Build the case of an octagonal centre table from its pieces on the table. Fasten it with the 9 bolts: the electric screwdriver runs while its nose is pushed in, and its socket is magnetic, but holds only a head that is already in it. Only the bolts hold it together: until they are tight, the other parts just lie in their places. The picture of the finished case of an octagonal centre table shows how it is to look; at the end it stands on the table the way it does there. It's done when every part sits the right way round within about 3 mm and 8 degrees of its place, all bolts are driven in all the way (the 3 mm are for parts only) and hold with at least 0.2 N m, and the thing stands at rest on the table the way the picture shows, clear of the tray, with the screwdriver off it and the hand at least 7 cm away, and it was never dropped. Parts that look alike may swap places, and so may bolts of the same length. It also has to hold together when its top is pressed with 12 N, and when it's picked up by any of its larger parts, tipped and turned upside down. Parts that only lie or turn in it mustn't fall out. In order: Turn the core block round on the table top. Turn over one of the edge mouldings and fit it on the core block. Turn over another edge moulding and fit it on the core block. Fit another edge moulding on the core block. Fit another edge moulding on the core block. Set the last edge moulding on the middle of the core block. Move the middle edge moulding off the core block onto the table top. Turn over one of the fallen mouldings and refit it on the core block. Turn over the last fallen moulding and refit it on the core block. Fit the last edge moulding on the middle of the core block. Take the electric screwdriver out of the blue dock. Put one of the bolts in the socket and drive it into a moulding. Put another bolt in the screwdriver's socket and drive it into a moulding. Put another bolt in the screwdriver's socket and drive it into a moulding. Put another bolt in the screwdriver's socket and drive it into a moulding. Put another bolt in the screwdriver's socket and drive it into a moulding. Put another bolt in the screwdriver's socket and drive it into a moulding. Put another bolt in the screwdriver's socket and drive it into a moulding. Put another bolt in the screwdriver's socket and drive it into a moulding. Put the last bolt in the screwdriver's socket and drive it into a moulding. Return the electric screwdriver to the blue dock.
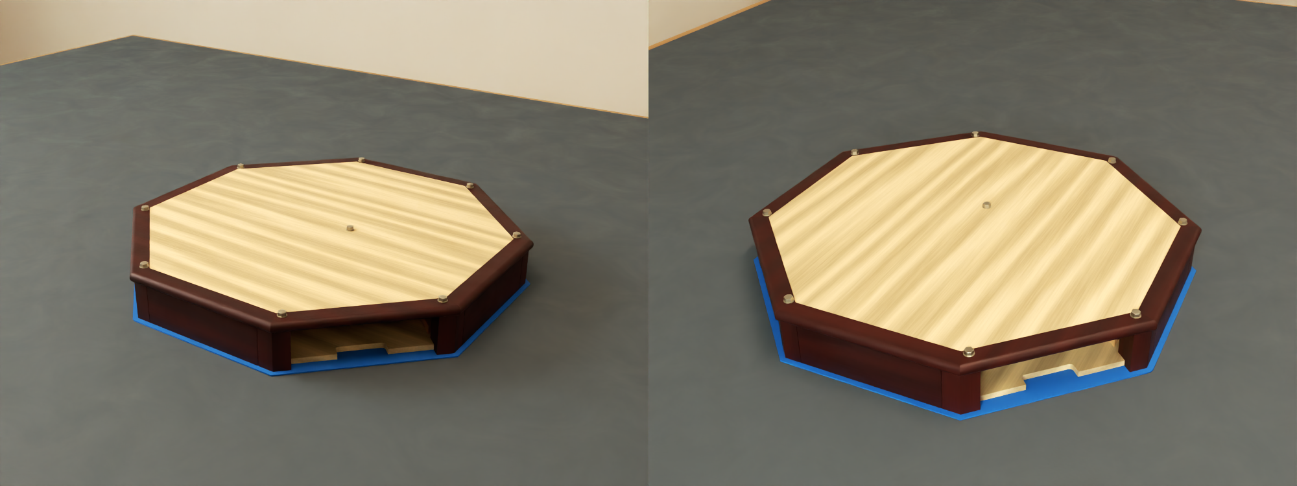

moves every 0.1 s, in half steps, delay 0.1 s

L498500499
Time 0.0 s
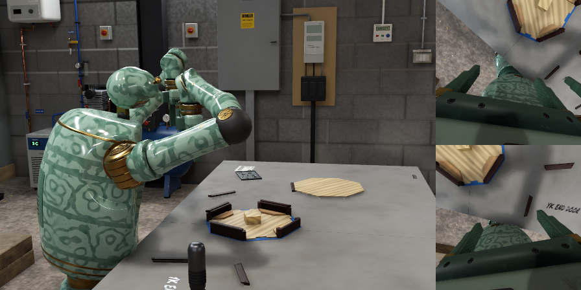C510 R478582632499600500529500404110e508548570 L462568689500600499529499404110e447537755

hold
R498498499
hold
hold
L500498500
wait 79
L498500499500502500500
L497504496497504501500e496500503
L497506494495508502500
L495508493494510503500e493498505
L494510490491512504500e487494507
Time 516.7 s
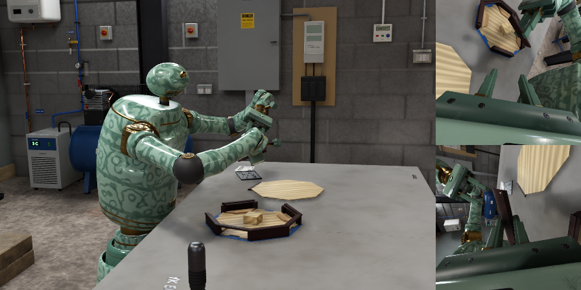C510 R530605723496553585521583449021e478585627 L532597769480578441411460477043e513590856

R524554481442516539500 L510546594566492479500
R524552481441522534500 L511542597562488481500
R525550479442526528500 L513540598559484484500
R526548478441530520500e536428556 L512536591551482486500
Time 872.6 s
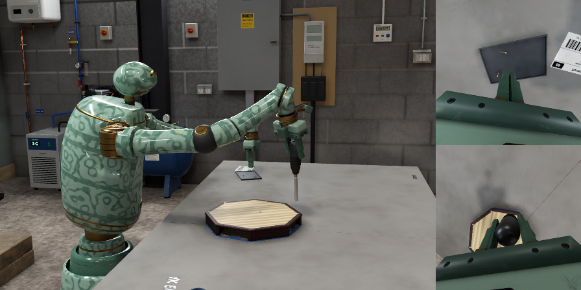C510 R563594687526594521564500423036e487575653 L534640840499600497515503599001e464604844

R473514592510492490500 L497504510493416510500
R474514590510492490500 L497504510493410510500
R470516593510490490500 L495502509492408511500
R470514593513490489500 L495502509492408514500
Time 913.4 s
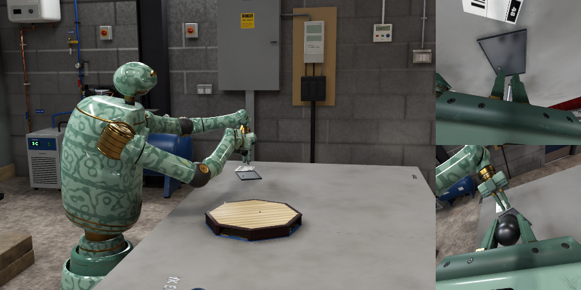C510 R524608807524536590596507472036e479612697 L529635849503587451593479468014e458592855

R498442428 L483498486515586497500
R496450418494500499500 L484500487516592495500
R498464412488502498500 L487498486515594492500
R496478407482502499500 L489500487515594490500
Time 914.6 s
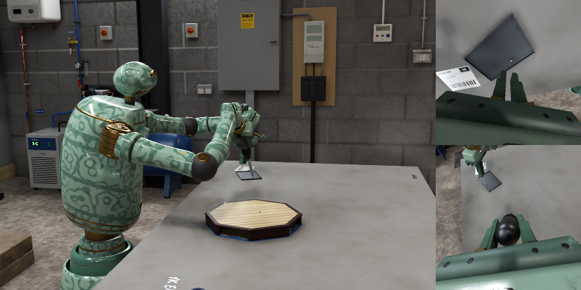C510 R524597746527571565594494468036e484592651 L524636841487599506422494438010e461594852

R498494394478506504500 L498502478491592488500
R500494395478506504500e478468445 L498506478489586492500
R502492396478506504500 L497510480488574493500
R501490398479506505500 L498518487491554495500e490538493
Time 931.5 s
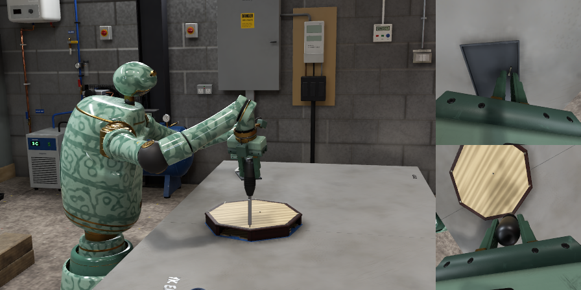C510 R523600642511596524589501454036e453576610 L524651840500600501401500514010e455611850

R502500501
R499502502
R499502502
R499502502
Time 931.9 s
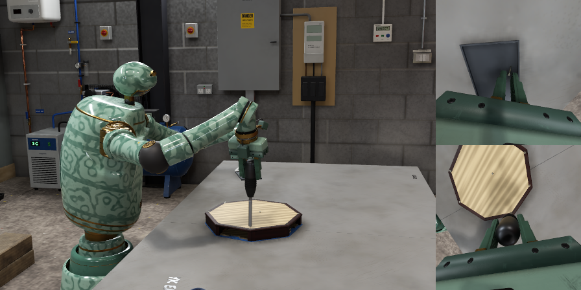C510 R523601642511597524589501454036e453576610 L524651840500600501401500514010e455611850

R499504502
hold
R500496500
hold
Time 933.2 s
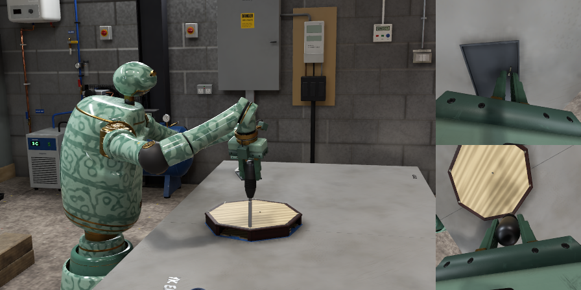C510 R523601642511597524589501454036e453576610 L524651841500600501401500514010e455611850

R498506499
R498508499
hold
R500506500501502498500
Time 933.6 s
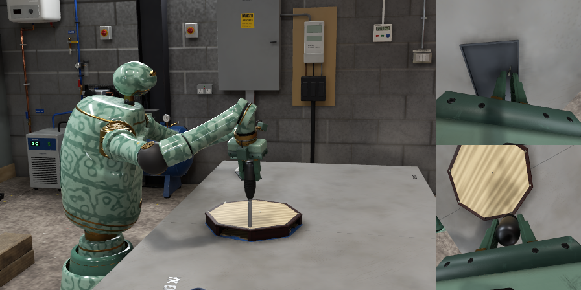C510 R523602642511597524589501454036e453577610 L524651841500600501401500514010e455611850

R500506500
R500508500501500498500
hold
hold
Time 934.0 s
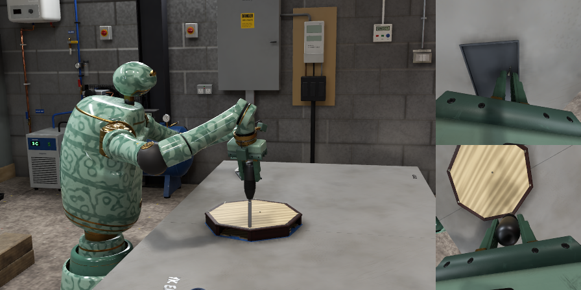C510 R523602642511596524589501454036e452577610 L524651841500600501401500514010e455611850

hold
hold
hold
hold
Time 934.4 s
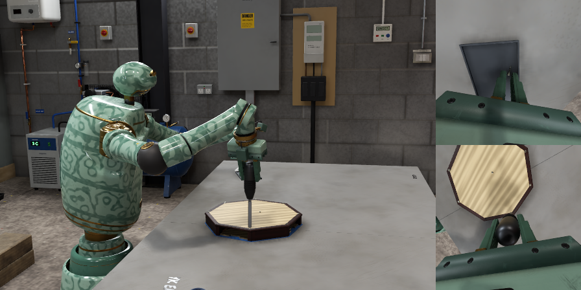C510 R523602642511596524589501454036e452577610 L524651841500600501401500514010e455611850

R500508500
hold
hold
R502508501
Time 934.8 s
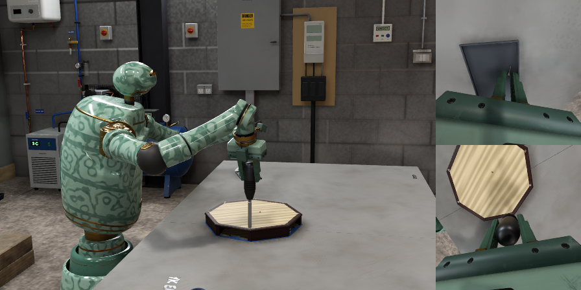C510 R523602642511596524589501454036e452577609 L524651841500600501401500514010e455611850

hold
hold
R500508500
hold
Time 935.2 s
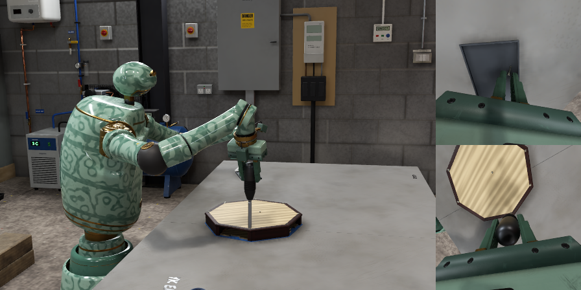C510 R523603642511597524589501454036e452577610 L524651841500600501401500514010e455611850

hold
R502508501
hold
R500508500
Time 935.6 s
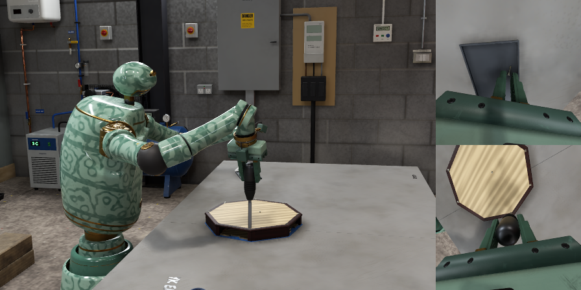C510 R523603642511597524589501454036e452577610 L524651841500600501401500514010e455611850

R500508500
hold
hold
hold
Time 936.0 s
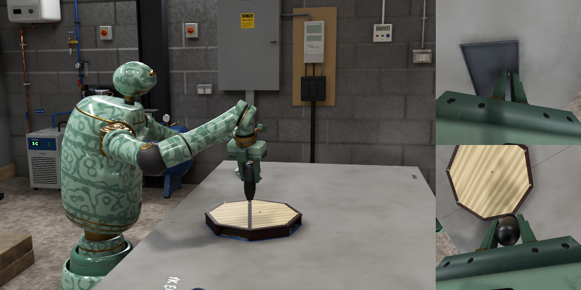C510 R523603642511596524589501454036e452577609 L524651841500600501401500514010e455611850

hold
R500508500
hold
R502508501
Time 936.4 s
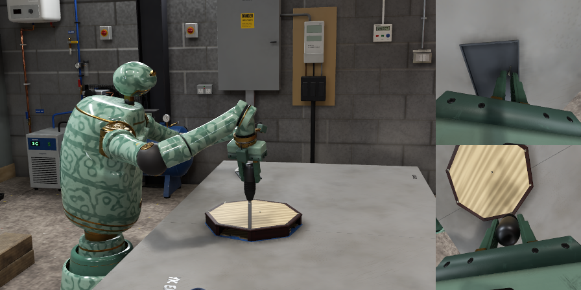C510 R523603642512596524589501454036e452577609 L524651841500600501401500514010e455611850

R502510501
hold
L500500500500500500489
hold
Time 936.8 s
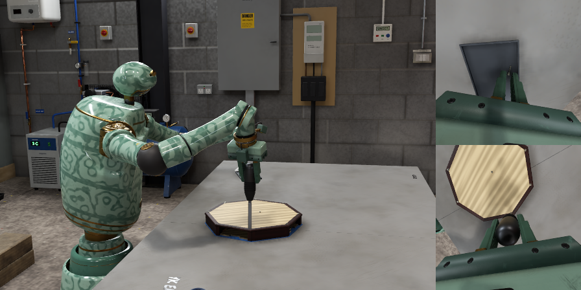C510 R523603642511597524589501454036e452577609 L524651841500600501401500514006e455611850

hold
hold
R500510500 L500498500
L500494500
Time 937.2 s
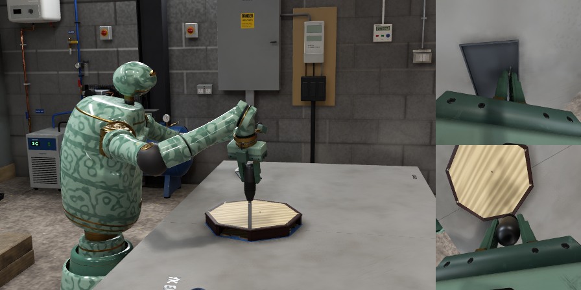C510 R523604642511596524589501454036e452577609 L524651841500600501401500514006e455611850

L503490499
L506488501
L511490501
L512496502
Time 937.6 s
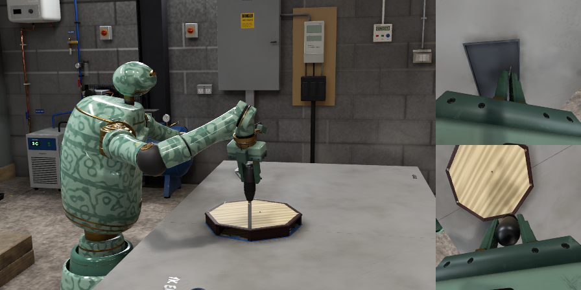C510 R523604642512596524589501454036e452578609 L525648841500600500401500514006e456610849

L512504502
L508510502
L502510501
hold
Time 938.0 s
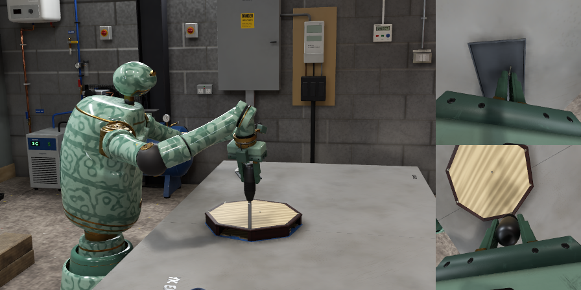C510 R523604642512596524589501454036e452578609 L527650841500600500401500514006e457610848

L500502500500500500514
L500500500500500500507
hold
hold
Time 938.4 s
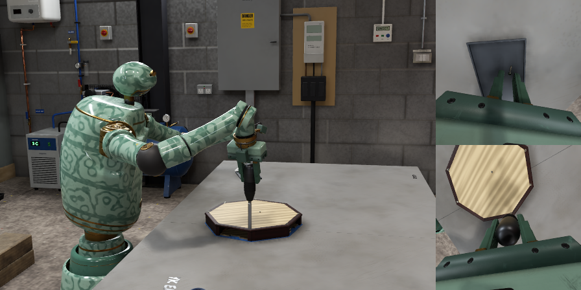C510 R523604642512596524589501454036e452578609 L527650842500600500401500514013e457610848

hold
L499498497
L501496494
L499498488
L498498483
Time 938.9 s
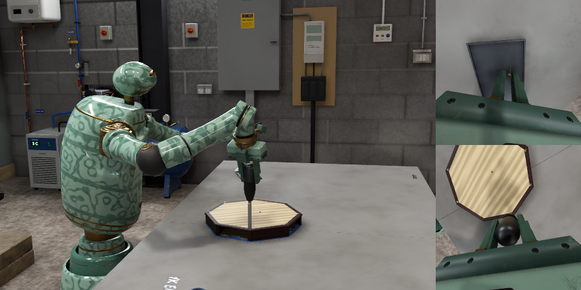C510 R523604642512596524589501454036e452578609 L527650841500600500401500514013e457610848

L497498480
L498500483
L499504488
L499506493
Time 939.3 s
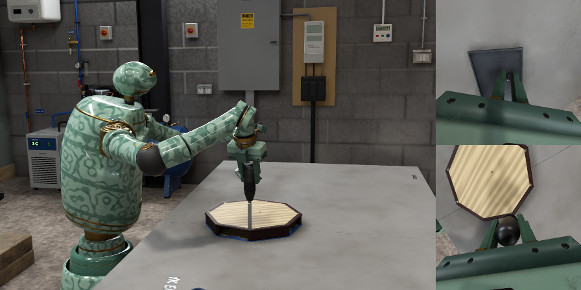C510 R523604642512596524589501454036e452578609 L526650837500600501401500514013e457611847

hold
hold
L500500500500500500487
hold
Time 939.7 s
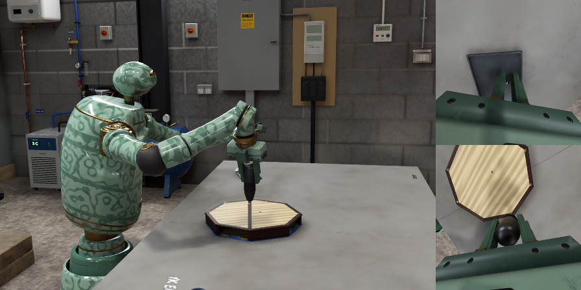C510 R523604642512596524589501454036e452578609 L526651836500600500401500514013e457611847

hold
hold
hold
L502498501
L503494499
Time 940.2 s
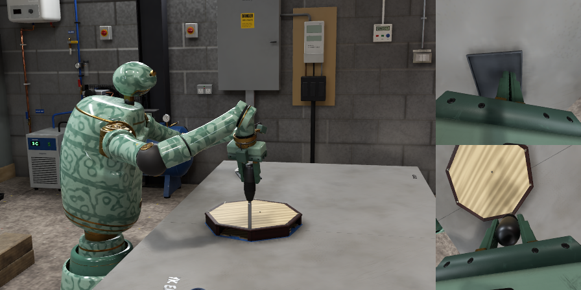C510 R523604642512596524589501454036e452578609 L526650837500600501401500514001e457611847

L501484498
L500472500
L499460502
L499456502
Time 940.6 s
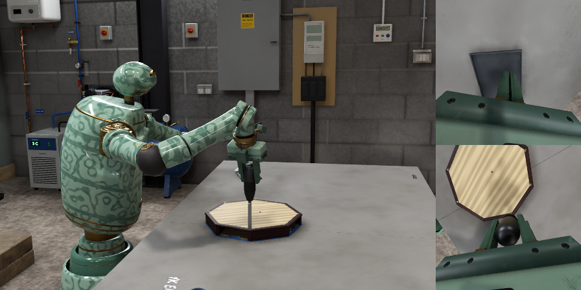C510 R523604642512596524589501454036e452578609 L527645837500600500401500514001e458608849

L500466500
L503478499
hold
hold
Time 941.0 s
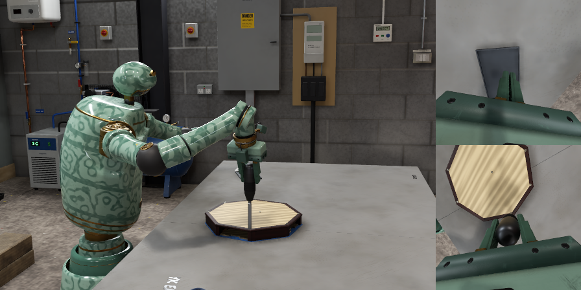C510 R523604642512596524589501454036e452578609 L527640837500600501401500514001e459605850

hold
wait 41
R502508501
R502504501
R502494501
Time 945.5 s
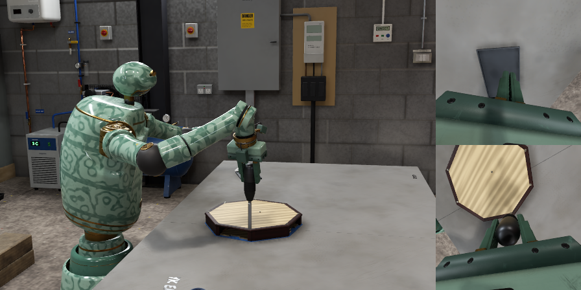C510 R523603642511596524589501454036e452577609 L527640837500600500401500514001e459605850

R500482500
R499470506
R498450512502500496500
R495454529504500497500 L497498501
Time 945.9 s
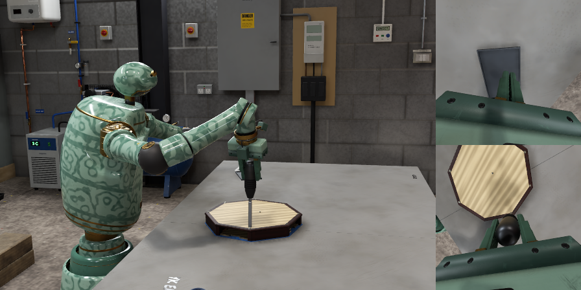C510 R523599643512596524589501454036e453575610 L527640837500600501401500514001e459605850

R499468552505502498500
R502488572508502498500
R503502586511502497500
R501508594513502498500
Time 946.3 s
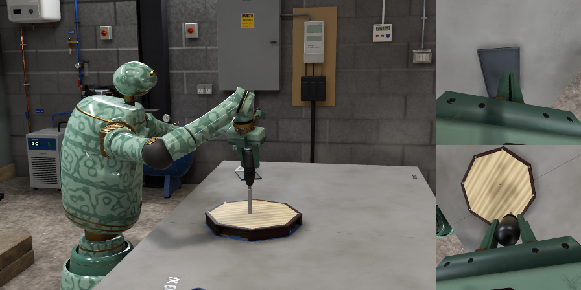C510 R523594658514594530588502453036e457574613 L527640837500600501401500514001e459605850

R501510598513502498500
R498510599512502495500
R495512597512502495500
R496512596514502496500
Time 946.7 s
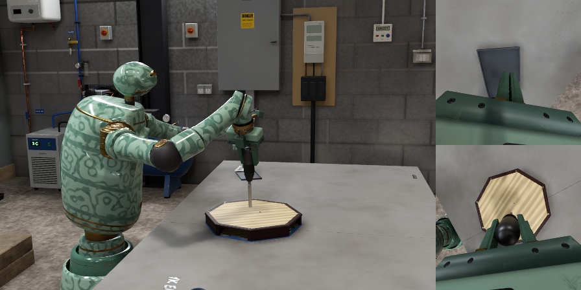C510 R524597677517592536587503451036e463577617 L527640837500600501401500514001e459605850

R498512597514500496500
R501510598513500493500
R500512600513500493500
R500512600512500495500
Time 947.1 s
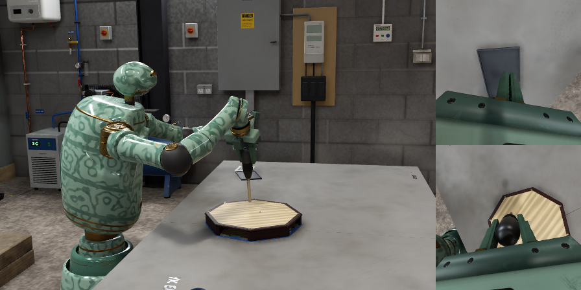C510 R524600701521587545587505451036e470582624 L527640837500600501401500514001e459605850

R500510600514500496500
R500508600515498494500 L499498502502492501500
R498508599515498492500e532534554 L497498505502482501500
R498510599514498492500 L499500511505464503500
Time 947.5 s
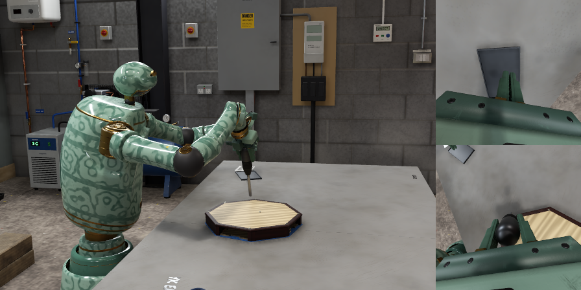C510 R524603723524581554588506452036e478587636 L527640837499600501400499508001e459604850

R498510599514498492500 L500502516509442505500
R498510599515498492500 L500504521510424507500
R498508599515498492500 L499506522510414510500e519480490
R500508600515496492500 L498506520509408512500
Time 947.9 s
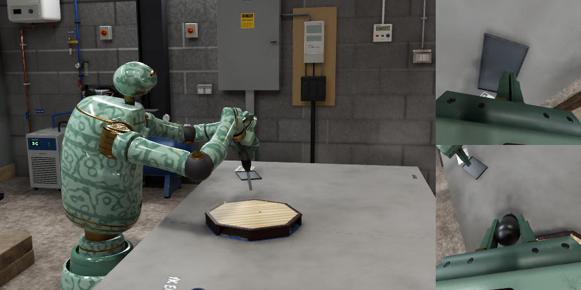C510 R524606742526574561589506454036e483594649 L527641841492600505407495463001e462600849

R500508600517494493500 L498506520508408514500
R500508600518494492500 L498506520506406515500
R500510600518496492500 L499506518503406515500
R498512599518496492500 L500506516500406516500
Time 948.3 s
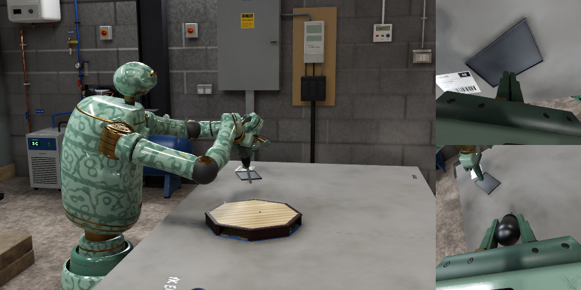C510 R524608765527565571591507459036e486601665 L527643845478598499456489411001e468594845

R498512599518494492500 L501504514497406514500
R497510598518494492500 L502504513495406513500
R494508599518492492500 L506506515491406513500
R497506598518492492500 L507506513490406510500
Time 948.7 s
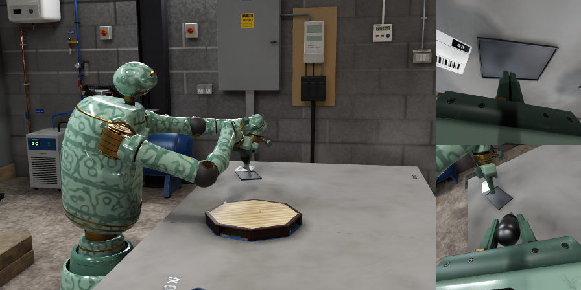C510 R524611787527553580593507464036e484607681 L528644848474594478527485405001e474588838

R498506597520492493500 L507506513488406509500
R494506590519492494500 L509506516485408506500e473514538
R494508579517494493500 L515504515485408503500
R495504559513496493500 L511498513486418501500
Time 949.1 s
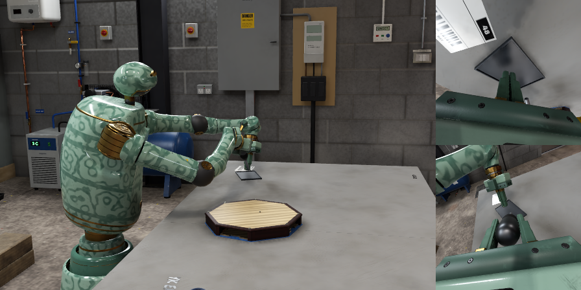C510 R523613807523541588595508471036e480609697 L530646851493589455583481447001e468591845

R498502538509498496500 L507494504487432500500
R500500516505498498500 L504488493492454498500
R498500504 L499484486496474500500
R498498499 L495486484496488498500
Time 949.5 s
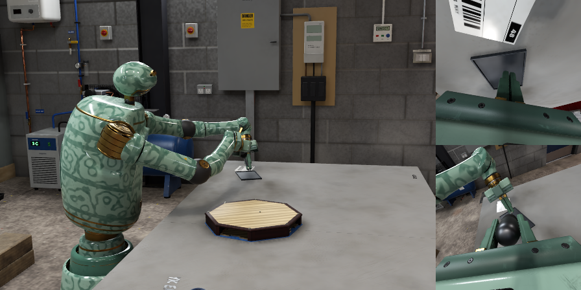C510 R523614814523535591596507473036e478609701 L532644852514586450597479490001e455596856

L496490486498496499500
L498492492
hold
hold
